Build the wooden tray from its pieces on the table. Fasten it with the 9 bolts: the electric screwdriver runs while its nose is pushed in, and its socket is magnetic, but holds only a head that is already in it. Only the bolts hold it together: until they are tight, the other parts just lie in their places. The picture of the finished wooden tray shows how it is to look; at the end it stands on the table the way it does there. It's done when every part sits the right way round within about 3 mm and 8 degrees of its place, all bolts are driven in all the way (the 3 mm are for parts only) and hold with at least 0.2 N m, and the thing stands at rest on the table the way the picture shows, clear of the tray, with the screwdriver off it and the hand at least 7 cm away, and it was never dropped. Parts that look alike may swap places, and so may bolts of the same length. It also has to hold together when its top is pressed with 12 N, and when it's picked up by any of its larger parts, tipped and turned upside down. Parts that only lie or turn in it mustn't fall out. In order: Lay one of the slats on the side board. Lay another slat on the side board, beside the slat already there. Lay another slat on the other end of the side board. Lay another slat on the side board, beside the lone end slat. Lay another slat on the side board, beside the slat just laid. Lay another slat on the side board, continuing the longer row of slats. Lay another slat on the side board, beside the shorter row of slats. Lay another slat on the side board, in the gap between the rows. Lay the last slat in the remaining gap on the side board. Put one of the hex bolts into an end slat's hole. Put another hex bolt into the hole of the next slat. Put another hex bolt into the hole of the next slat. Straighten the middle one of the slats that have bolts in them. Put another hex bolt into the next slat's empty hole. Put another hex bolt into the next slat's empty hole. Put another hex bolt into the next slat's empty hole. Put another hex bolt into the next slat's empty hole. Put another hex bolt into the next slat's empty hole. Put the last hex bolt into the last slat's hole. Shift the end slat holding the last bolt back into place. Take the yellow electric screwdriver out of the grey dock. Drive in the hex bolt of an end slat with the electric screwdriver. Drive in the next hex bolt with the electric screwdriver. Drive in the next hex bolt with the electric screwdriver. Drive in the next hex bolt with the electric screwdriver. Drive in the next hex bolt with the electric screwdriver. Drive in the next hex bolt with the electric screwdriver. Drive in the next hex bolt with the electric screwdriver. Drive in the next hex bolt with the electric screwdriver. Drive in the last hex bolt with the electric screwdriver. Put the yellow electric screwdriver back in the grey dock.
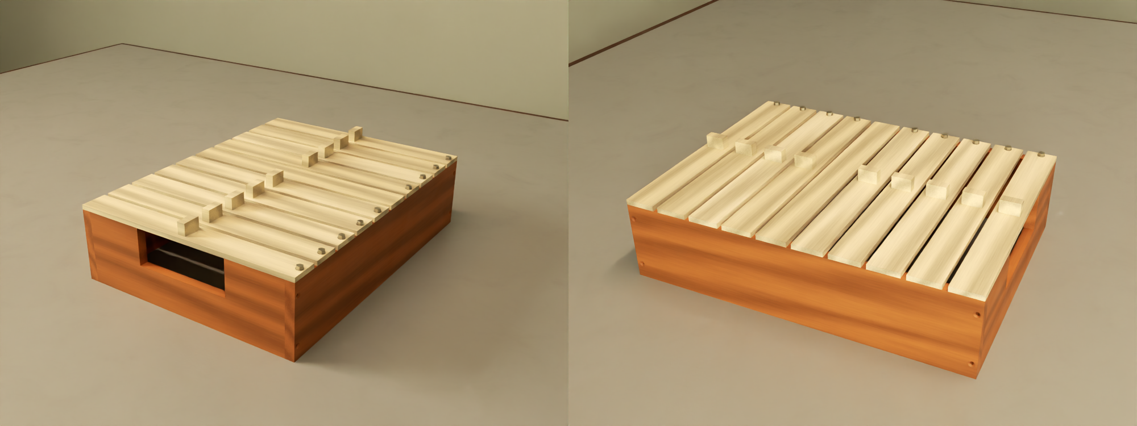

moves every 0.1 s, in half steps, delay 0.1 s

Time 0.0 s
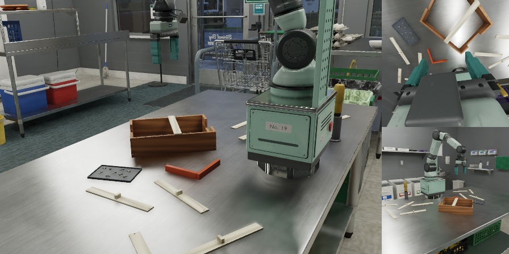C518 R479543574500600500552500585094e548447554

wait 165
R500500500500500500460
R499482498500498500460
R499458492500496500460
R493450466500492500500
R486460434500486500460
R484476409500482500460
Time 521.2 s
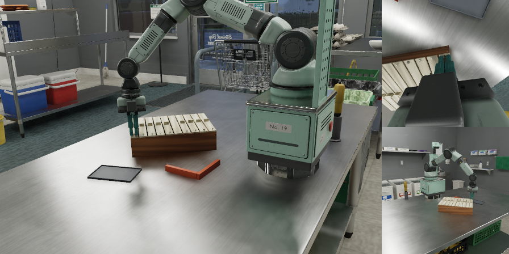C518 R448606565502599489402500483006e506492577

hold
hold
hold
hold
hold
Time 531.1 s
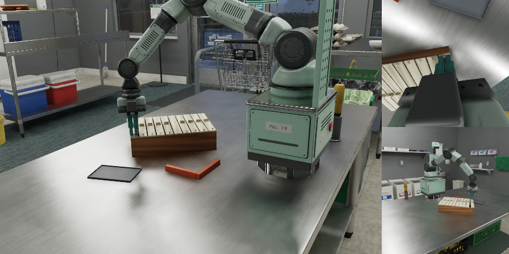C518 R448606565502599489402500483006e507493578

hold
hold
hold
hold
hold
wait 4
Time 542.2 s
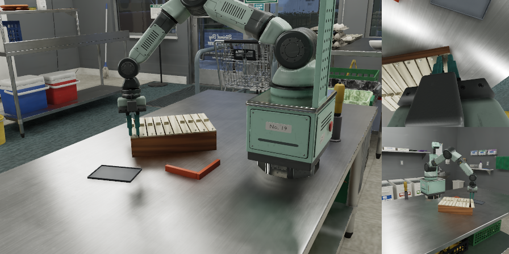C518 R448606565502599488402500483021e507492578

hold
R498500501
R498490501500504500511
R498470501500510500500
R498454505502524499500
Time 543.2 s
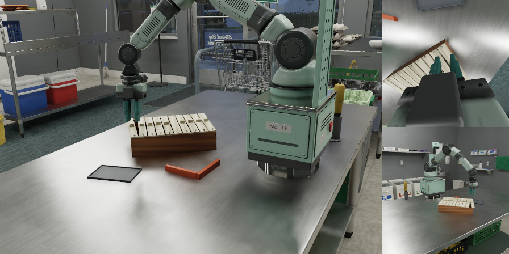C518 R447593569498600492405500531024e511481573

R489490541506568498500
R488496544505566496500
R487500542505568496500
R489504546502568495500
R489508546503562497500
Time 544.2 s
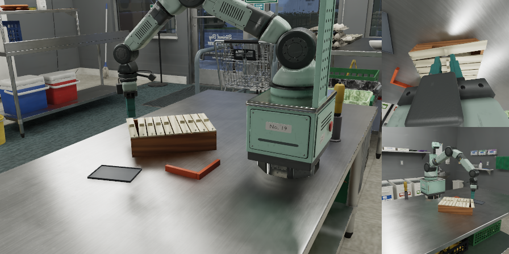C518 R442597589500600500476500597024e505489570

hold
hold
hold
hold
hold
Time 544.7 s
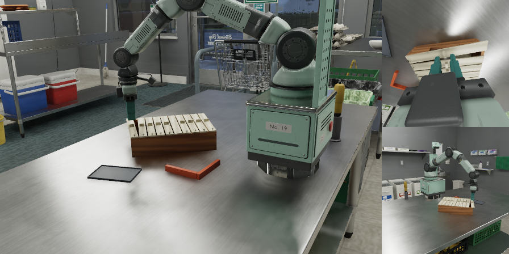C518 R442599590500600500478500597024e504491570

hold
hold
hold
hold
hold
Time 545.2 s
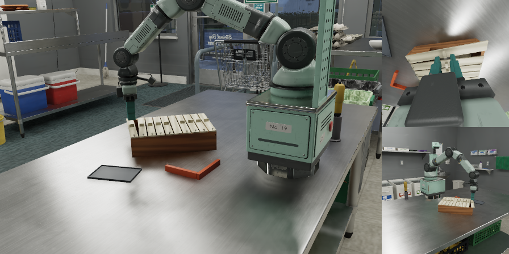C518 R442599590500600500477500597024e504491570

hold
hold
hold
hold
hold
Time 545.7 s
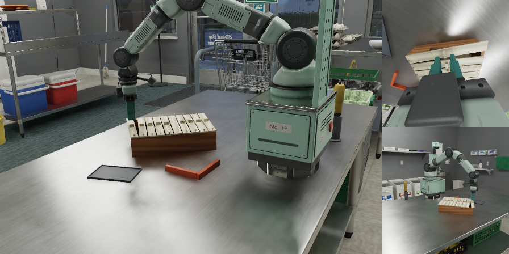C518 R442599590500600500477500597024e504491570

hold
hold
hold
hold
hold
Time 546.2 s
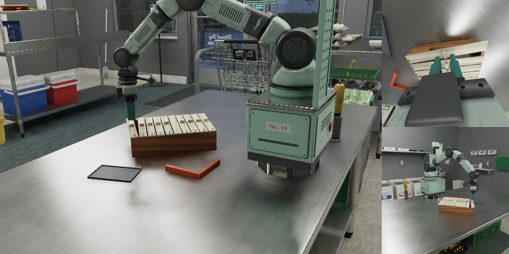C518 R442599590500600500477500597024e504491570

hold
hold
hold
hold
hold
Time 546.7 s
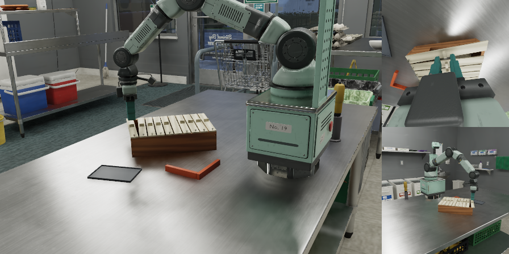C518 R442599590500600500477500597024e504491570

hold
hold
hold
hold
hold
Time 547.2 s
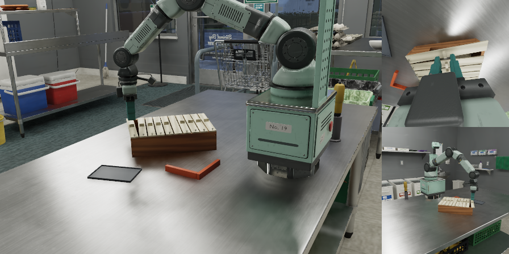C518 R442599590500600500477500597024e504491570

hold
hold
hold
hold
hold
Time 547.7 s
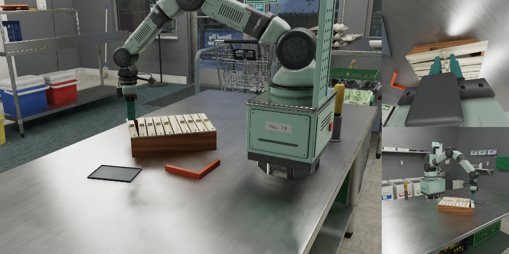C518 R442599590500600500477500597024e504491570

hold
hold
R499506498
R498522496500498500500
R500534496
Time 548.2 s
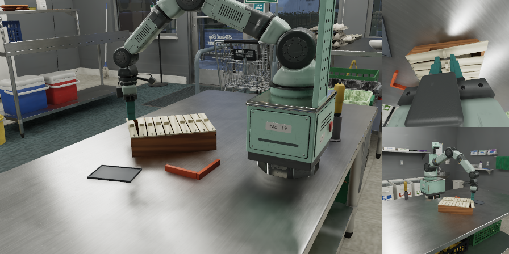C518 R442600590500600500477500597024e504492570

R499534498500498500500
R499524498
R500512500
hold
hold
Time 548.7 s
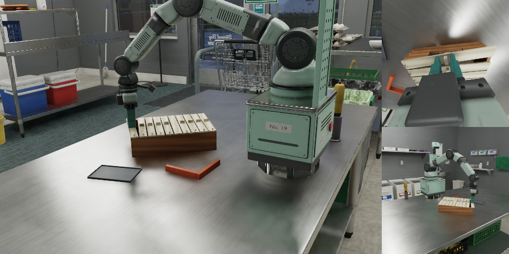C518 R442606589501600500476500597024e502496571

R500500500500500500476
hold
hold
hold
hold
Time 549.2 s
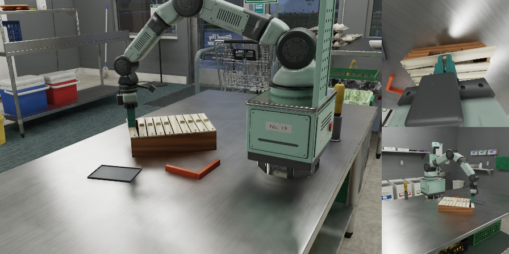C518 R442606589501600500476500597007e502496571

hold
hold
hold
hold
hold
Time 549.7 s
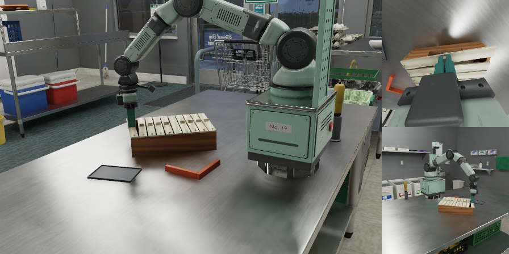C518 R442606589501600500476500597007e502496571

hold
hold
hold
hold
hold
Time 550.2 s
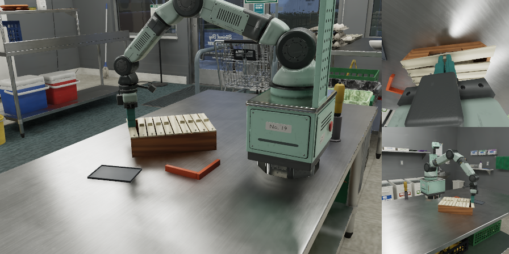C518 R442606589501600500476500597007e502496571

hold
hold
hold
hold
hold
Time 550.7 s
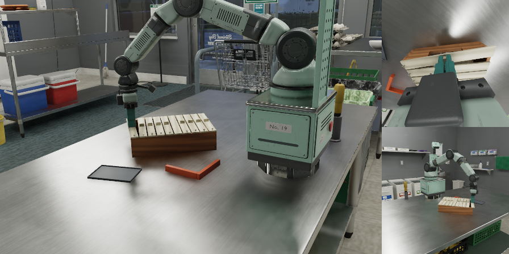C518 R442606589501600500476500597007e502496571

hold
hold
hold
hold
R500500500500502500500
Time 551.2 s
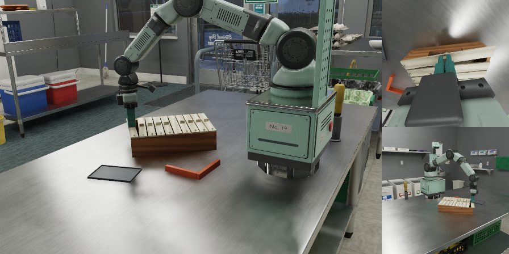C518 R442606589501600500476500597007e502496571

R503500501
R504500500500504500500
R504498500500504500500
R504498500500504500500
R504500500500504500500
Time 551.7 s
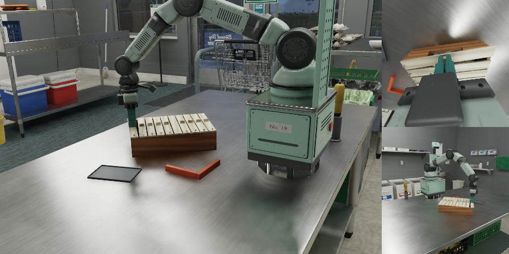C518 R443606590500600501479499598007e502495570

R504500500497504499500
R504500500499504498500
R503500501500504500500
hold
R501502502
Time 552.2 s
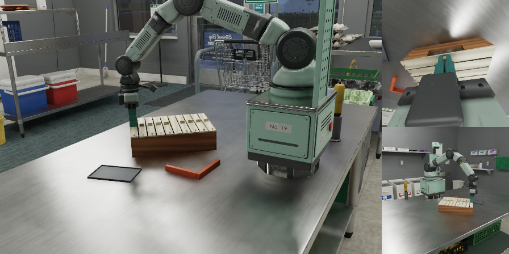C518 R444606590501600500483500598007e503494571

hold
R500504500
R500504500
hold
R500504500
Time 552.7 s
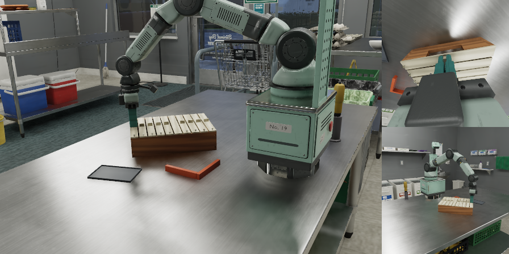C518 R444606590501600500483500599007e503495571

hold
hold
hold
hold
hold
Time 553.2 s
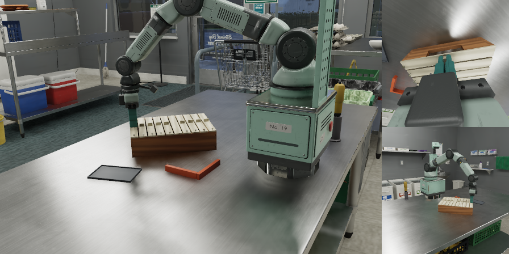C518 R444606590500600500483500599007e503495571

hold
hold
hold
hold
hold
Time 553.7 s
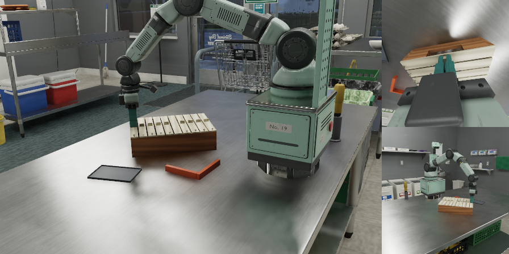C518 R444606590500600500483500599007e503495571

hold
hold
hold
hold
hold
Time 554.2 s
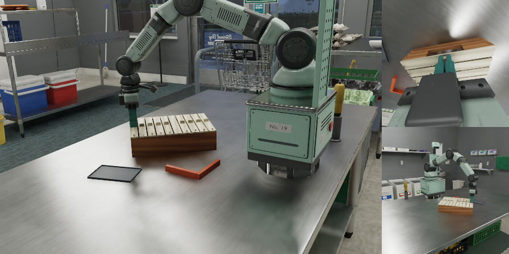C518 R444606590500600500483500599007e503495571

hold
hold
hold
hold
hold
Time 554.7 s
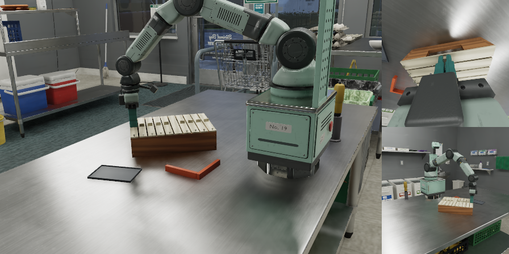C518 R444606590500600500483500599007e503495571

hold
hold
hold
hold
hold
hold
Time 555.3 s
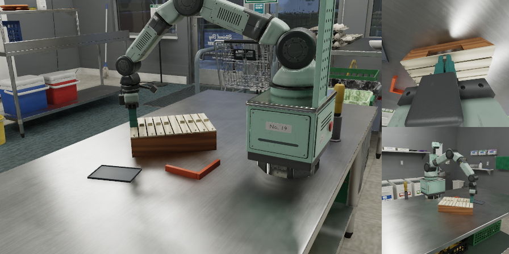C518 R444606590500600500483500599007e503495571

hold
hold
hold
hold
hold
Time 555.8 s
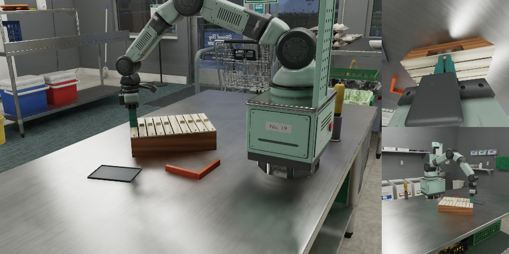C518 R444606590500600500483500599007e503495571

hold
hold
hold
hold
hold
hold
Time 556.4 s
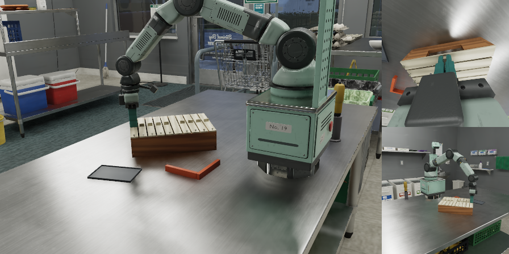C518 R444606590500600500483500599007e503495571

hold
hold
hold
hold
hold
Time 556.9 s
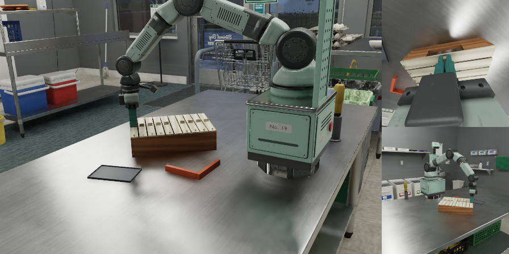C518 R444606590500600500483500599007e503495571

hold
hold
hold
hold
hold
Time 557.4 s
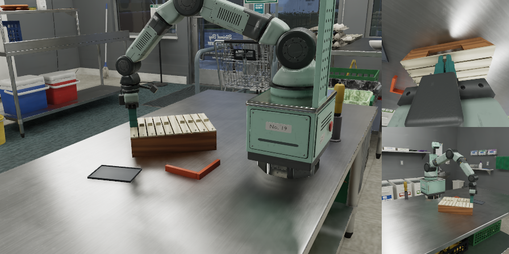C518 R444606590500600500483500599007e503495571

hold
hold
R499502498500500500517
hold
hold
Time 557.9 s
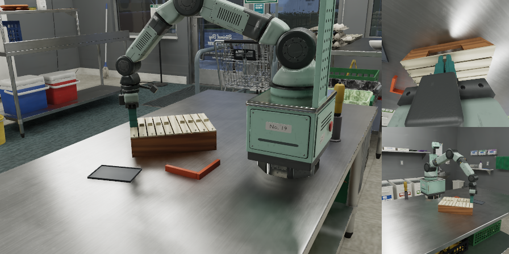C518 R444606590500600500483500599014e503495571

hold
R501492502
R504468505500502500500
R509444511500504500500
R523430529500508500500
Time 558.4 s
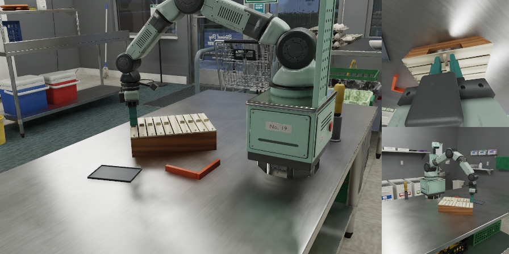C518 R444601591500600500484500599024e505491571

R541428548500512500534
R557432563500516500500
R565442568500518500500
R570452569499518498500
R572456570499520498500
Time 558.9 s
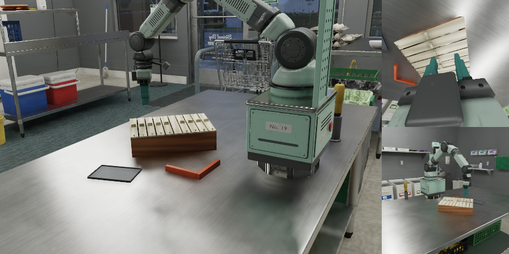C518 R457585604500600500497500600051e514479575

R573462567500520500500
R575464566500520500500
R580466567500522500500
R581468566499524498500
R585472564499524498500
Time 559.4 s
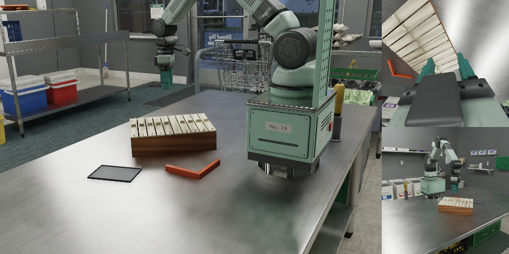C518 R478576622500600500516500599058e528468581

R588472561500524500500
R591474553502526499500
R596474549502526499500
R597474546500526500500
R596474543500526500500
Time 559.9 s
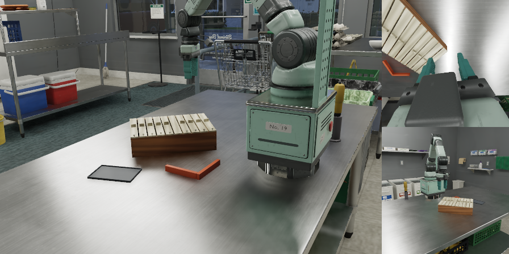C518 R504568637500600500540500592058e543460585

R599476539499528498500
R598478533499528498500
R600480526500528500500
R602482521500528500500
R605484517500526500500
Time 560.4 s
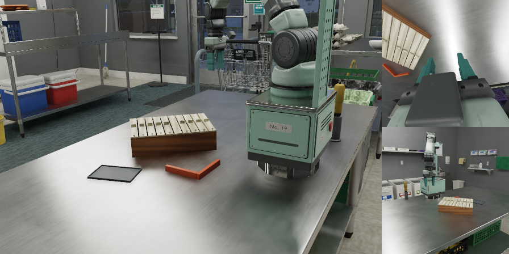C518 R528562645500600500560500580058e552456585

R609484518499528498500
R609484511499528498500
R603488503500528500500
R606488495500528500500
R604490489500526500500
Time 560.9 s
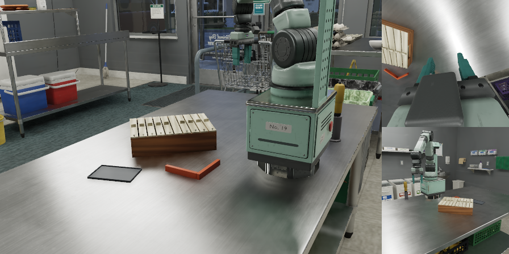C518 R556559647500600500578500562058e563451583

R604492485499526498500
R604494479499526498500
R604496470500526500500
R608498462500526500500
R602498458499524498500
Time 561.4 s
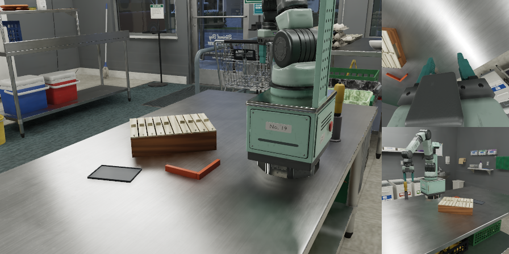C518 R583557641500600500591500542058e573448579

R600496450499524498500
R594496446500522500500
R592496440500524500500
R588498435499522498500
R581500429499520498500
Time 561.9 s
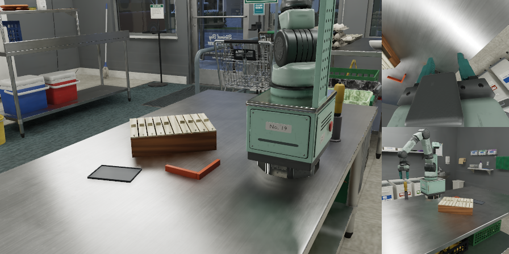C518 R611556625500600500598500519058e583444570

R574502424500520500500
R572504418500520500500
R567506416499518498500
R560510415499514498500
R550516423500512500500
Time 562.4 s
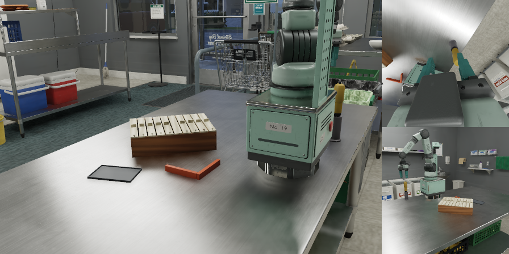C518 R628557605500600500600500504058e588442563

R540522436500510500500
R528530454497506499500
R516530472
R506518489
hold
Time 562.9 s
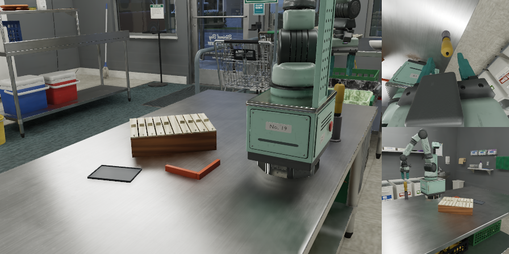C518 R635564592500600499600500498058e591443563

R500502500
hold
R500500500
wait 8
R500502500
R504518500
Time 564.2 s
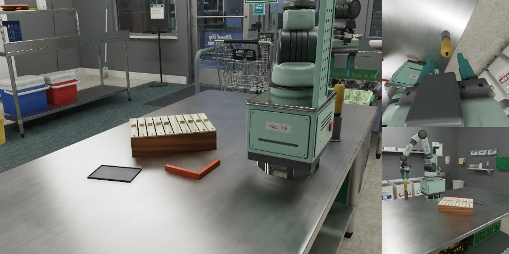C518 R635564592500600499600500498058e592443564

R510538498
R508556499500502500500
R503566501
R501566502
R500560500
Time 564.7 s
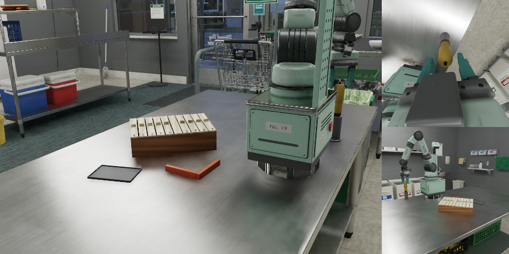C518 R637576592500600499600500498058e597447574

R500550500
R500538500
R500522500
hold
R500500500
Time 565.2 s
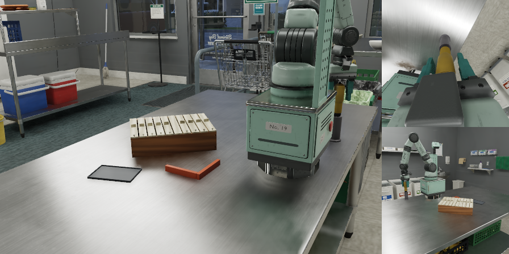C518 R637587592500600499600500498058e607453582

R502500499502500499460
R500500500500500500460
R500500500500500500460
R500500500500500500460
R500500500500500500463
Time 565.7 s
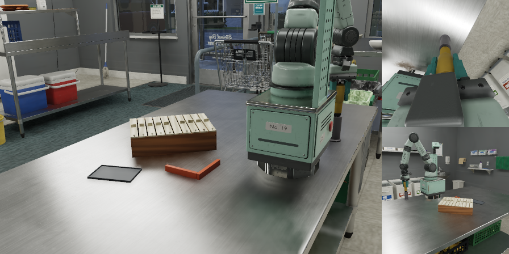C518 R637587592500600500600500498037e607453582

hold
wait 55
R502496499
R500476500
R500448500
R501418502
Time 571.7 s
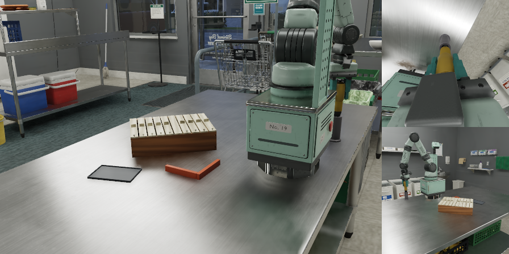C518 R637582592500600500600500498037e602450579

R501400502
R496394506
R488400514
R464426534500498500500
R438456554
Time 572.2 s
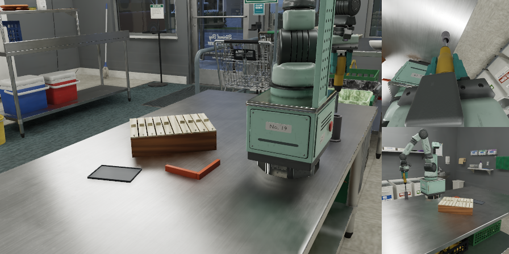C518 R635559594500600499600500498037e591442562

R418478562500496500500
R412492558
R402500556501496502500
R400504550501496502500
R398504542500496500500
